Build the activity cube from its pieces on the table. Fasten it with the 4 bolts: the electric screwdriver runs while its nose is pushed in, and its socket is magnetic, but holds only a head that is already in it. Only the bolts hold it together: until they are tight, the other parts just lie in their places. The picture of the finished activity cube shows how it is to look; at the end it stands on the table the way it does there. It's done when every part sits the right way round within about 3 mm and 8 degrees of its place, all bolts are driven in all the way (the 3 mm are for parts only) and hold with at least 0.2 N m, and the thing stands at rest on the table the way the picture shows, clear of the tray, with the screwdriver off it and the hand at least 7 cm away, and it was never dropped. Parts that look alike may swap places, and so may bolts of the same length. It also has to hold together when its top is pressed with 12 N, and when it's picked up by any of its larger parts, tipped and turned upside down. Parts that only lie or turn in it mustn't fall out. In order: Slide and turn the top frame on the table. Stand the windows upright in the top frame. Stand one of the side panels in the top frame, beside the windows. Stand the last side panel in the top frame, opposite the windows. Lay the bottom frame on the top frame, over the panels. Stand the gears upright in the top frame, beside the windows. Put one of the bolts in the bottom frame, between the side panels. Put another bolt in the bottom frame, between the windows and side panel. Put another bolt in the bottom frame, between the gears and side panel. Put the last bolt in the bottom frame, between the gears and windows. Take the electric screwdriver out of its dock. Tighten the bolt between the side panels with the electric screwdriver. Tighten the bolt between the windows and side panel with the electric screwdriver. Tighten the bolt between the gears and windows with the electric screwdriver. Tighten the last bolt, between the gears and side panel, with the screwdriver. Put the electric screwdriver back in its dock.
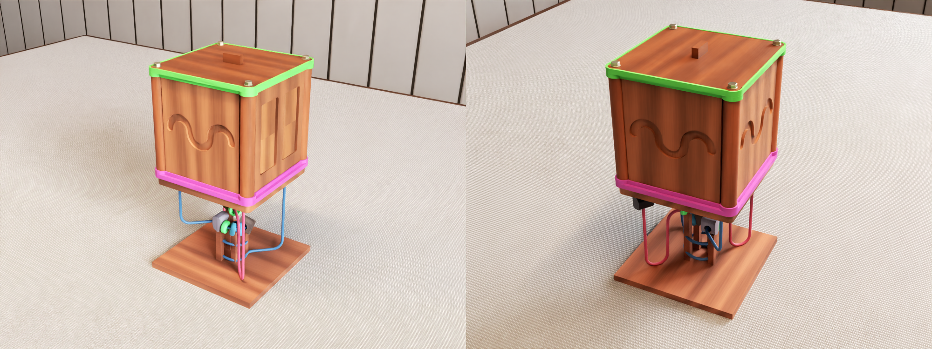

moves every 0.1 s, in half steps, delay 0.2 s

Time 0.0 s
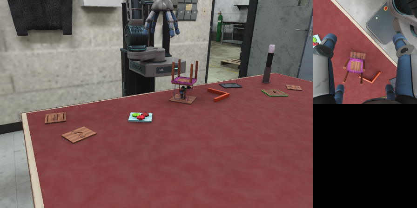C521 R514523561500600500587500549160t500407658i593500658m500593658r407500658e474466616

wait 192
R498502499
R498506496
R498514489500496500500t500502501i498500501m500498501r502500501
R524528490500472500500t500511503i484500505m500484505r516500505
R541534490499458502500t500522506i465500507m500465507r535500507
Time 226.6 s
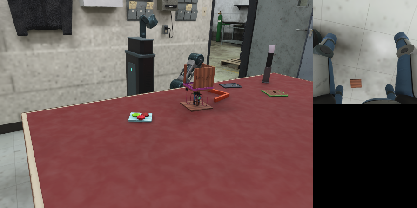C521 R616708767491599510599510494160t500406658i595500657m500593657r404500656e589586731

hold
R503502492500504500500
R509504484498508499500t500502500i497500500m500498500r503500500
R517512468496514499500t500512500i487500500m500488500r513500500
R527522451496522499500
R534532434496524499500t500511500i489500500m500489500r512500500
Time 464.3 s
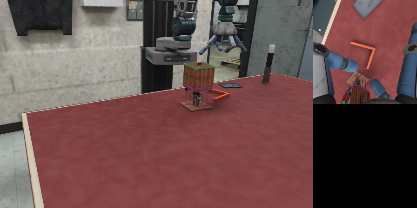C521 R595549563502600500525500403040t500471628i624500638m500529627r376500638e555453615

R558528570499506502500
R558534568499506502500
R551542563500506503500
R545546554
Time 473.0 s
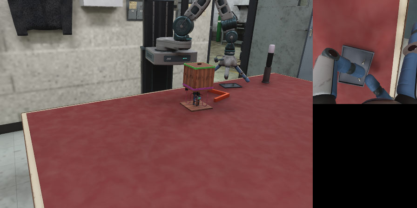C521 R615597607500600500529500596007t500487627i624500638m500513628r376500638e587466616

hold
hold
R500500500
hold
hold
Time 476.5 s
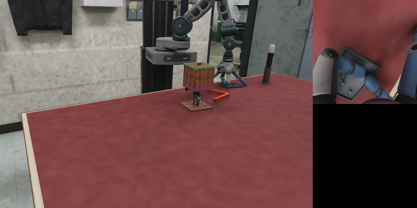C521 R614606605500600500498500600005t500487627i629500633m500511625r371500633e592472612

Ri490500509m500504505r508500508
Ri491500509m500504506r509500508
Rt500499501i490500509r510500509
Rt500504501i492500507m500498504r507500507
Ri494500506m500498503r505500506
Rt500505500m500497502
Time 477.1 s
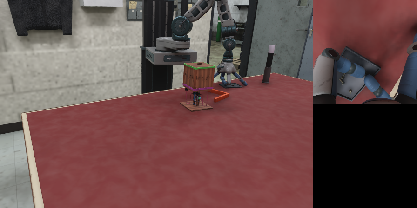C521 R614606605500600500498500600005t500487627i630500632m500511625r371500633e592472612

Ri495500505m500499502r506500506
R499514502t500500501m500501502r506500506
Rt500499500i493500507r507500507
hold
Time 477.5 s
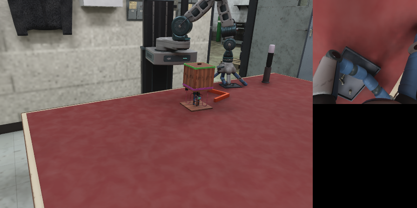C521 R614606605500600500497500600000t500492627i630500632m500507625r371500633e592473612

hold
Rm500501502
Rt500501500m500500501r507500507
Rt500502499i492500508m500498500
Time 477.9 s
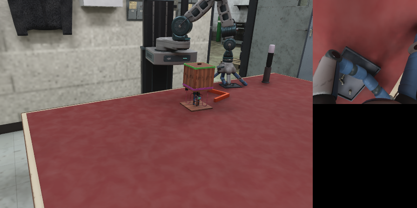C521 R614606605500600500497500600000t500492627i630500632m500507625r370500632e592473612

Rm500498499
hold
Ri493500507
R499510502
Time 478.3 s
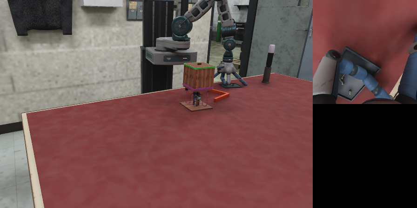C521 R614606605500600500497500600000t500492626i630500632m500507625r370500632e592473612

R499506502
R499498502
R499490502
R500482500t500502499i493500506
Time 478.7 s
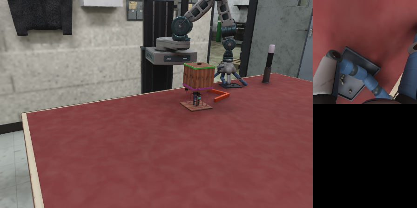C521 R614606605500600500497500600000t500492626i629500633m500507625r371500633e592472612

R501474498i494500506r506500506
R500472497i493500506m500498499r507500506
R498478499i493500505r507500506
R500488500i493500505r507500505
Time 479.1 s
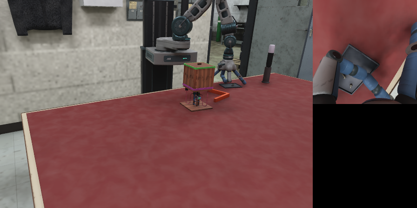C521 R614601605500600500494500600000t500493627i622500640m500507626r378500640e589470613

Ri493500505r507500505
Ri493500505r507500505
Ri493500505m500497498r507500505
Ri493500505r507500505e490504498
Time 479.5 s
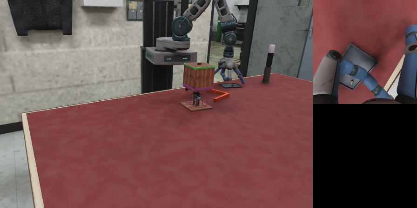C521 R614599605500600500493500600000t500493627i613500646m500507626r387500647e586467614

R500498500t500503497i493500504m500495496r506500504
R500494500500506500500t500507493i495500503m500490491r502500501
R503490502500512500500t500505495i498500501m500493493r499500499
R504488505500518500500t500501499i502500499m500498499r498500499
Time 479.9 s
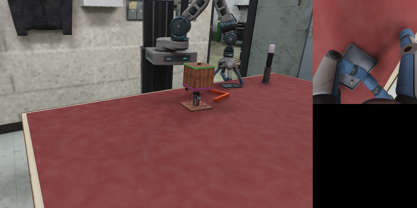C521 R614599605500600500494500600000t500493627i605500652m500507626r394500652e585468613

R504490505500524500500t500498500i503500498m500502500
R507498505500526500500t500496500m500504500
R507504505500524500500t500495500i507500496m500505500r495500497
R505506503500518500500i510500493m500504501r492500494
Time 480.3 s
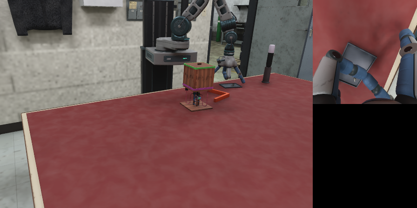C521 R614597606500600500507500600000t500492627i605500652m500507626r393500651e584466614

R502508501500512500500i512500492m500503501r492500494
Ri511500492m500502501r494500495
R500502500i508500493r494500495
Rr494500495
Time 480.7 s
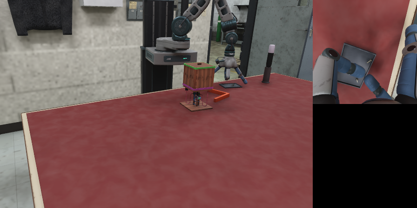C521 R616598607500600500521500598006t500487627i617500644m500512627r385500646e586467615

Rr495500495
Rr495500495
Ri501500499
hold
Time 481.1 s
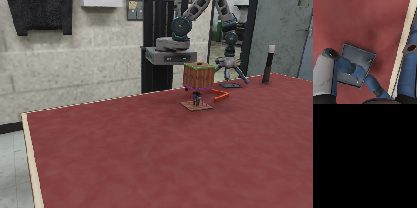C521 R616598607500600500521500598006t500487627i623500639m500513627r379500641e586467615

hold
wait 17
R500502500500504500500m500499500
R500510497500510500500t500502499i499500501m500497498r502500502
R497518493500516500500t500503497i496500504m500495496r504500504
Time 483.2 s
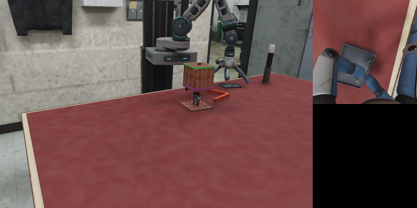C521 R616598607500600500521500598006t500487627i624500639m500513627r376500638e586467615

R497526493500520500500t500504497i493500506m500494495r507500506
R497526493498518499500t500499502i502500498m500501502r498500499
R498522496498510499500t500498503
R498514496
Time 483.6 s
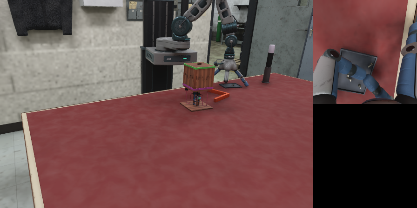C521 R615603606500600500533500594000t500491625i619500643m500508623r381500642e589470614

R499510494
R499506492r499500499
R496504488r499500499
R494504484502500501500i499500501r499500499
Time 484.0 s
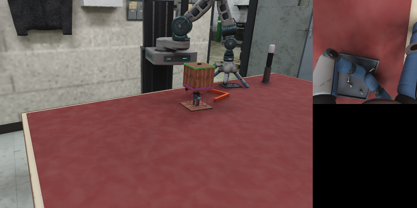C521 R615605605501600499535501594004t500488628i625500637m500511627r375500637e591472613

R492504484
R491500489i498500502
R495494494i497500503
R497488498r502500502
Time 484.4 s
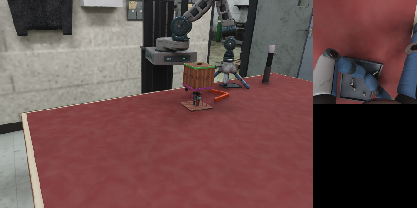C521 R614605602501600500535500594004t500488628i626500636m500511627r373500635e590472611

R500484500r503500503
R503486502i500500499
Ri501500499
R500498500
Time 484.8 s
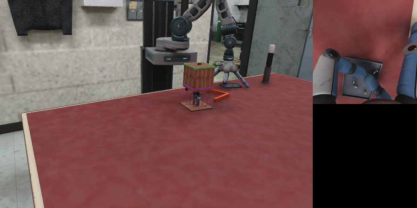C521 R614603602501600500536500593004t500488628i623500639m500511627r375500637e588471610

hold
hold
hold
R502496501500504500500
R500490503500510500500t500499500m500502500
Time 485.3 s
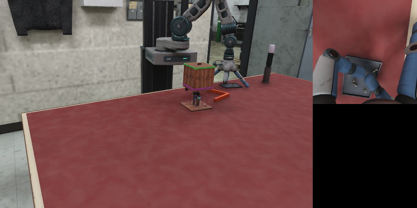C521 R614602602500600500535500594004t500488628i624500638m500511627r376500638e588470611

R500482503500522500500
R502476501500534500500t500499500
R503476500500544500500
R503482502500550500500
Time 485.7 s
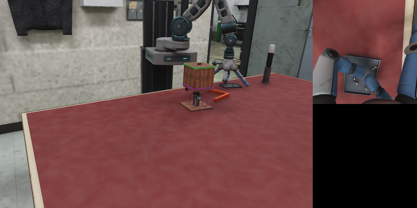C521 R614600602500600500543500590006t500488628i624500638m500512627r376500638e587469612

R503492502500550500500
R503504502500546500500
R502508501500536500500
R502508501500524500500
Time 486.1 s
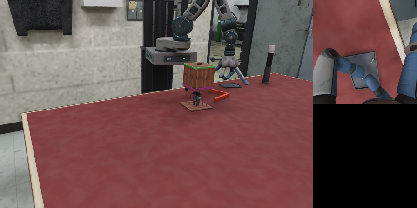C521 R615596603501600499568500573007t500487628i624500638m500513627r376500638e585466613

R502506501500512500500
hold
hold
R498500499
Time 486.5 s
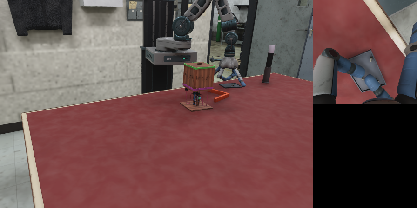C521 R615598603501600499584500555007t500487628i624500638m500513627r376500638e587467613

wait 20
R499502502
R494508501
R492518501
R490526500500498500500
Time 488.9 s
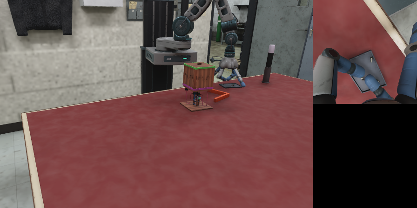C521 R615599603501600499584500554007t500487628i624500638m500513627r376500638e587467613

R490526500500492500500
R492522501500482500500
R494520501500476500500
R499518502500472500500r499500499
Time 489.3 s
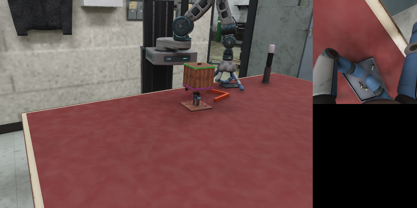C521 R613604603500600499582500558007t500487628i624500638m500513627r376500638e590470612

R500516503502472501500r499500499
R502516504503478502500r501500501
R500514503503484502500t500498502r503500503
Rt500497503m500501502r504500504
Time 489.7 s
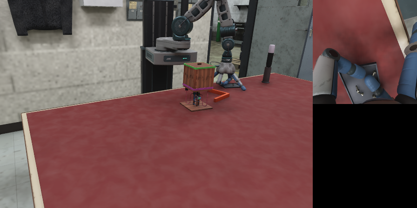C521 R612606603501600498570500572005t500489625i624500638m500512626r372500634e591472611

Rt500497504m500501503r505500505
Rm500502504r507500506
Rt500496505r508500508
Rt500496506m500503505
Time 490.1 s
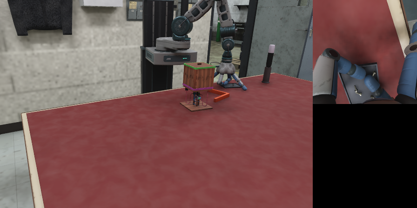C521 R613607603502600498567500574004t500489625i624500638m500512625r371500633e592472611

Rt500501504m500498504
Rt500503503m500497503r505500505
Rt500504502m500496502r504500504
Rt500503502m500496502
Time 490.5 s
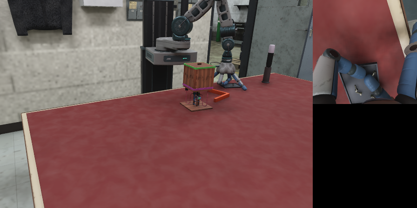C521 R613606603502600498567501575001t500490626i624500638m500510626r372500635e591472611

Rt500499501i498500501m500501501
Ri497500502m500500501r505500505
Rt500499501i497500503
Ri499500501r506500506
Ri498500502
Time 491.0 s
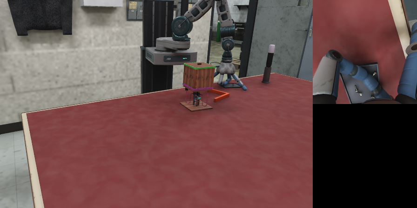C521 R613607603502600498566500575000t500493625i623500639m500508625r372500634e591472611

hold
Rt500501501i496500503m500499500r507500507
Ri493500505m500497499
Rt500501500i493500505
Ri493500505
R498508503i493500505
R498504503
R498498503i493500505
R498492503i493500505
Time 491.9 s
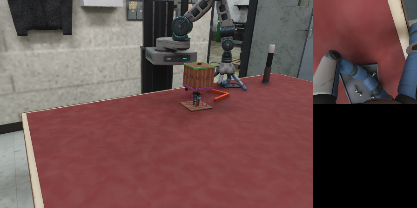C521 R612606603502600498567500575000t500493625i620500641m500507625r372500634e591472611

R499482502i493500505r507500507
R500474500t500502499i494500504r507500507
R501472498i495500504r508500506
R501476498i496500503r508500506
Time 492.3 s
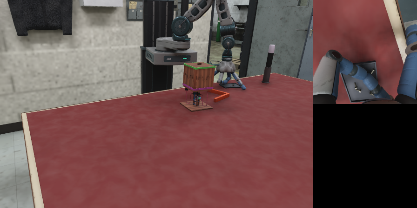C521 R612604603501600499566500575000t500492626i614500645m500507626r378500640e590471612

R501484498i496500503r507500505
Ri494500504r507500505
Ri494500504r507500505
R500500500i494500503r507500505
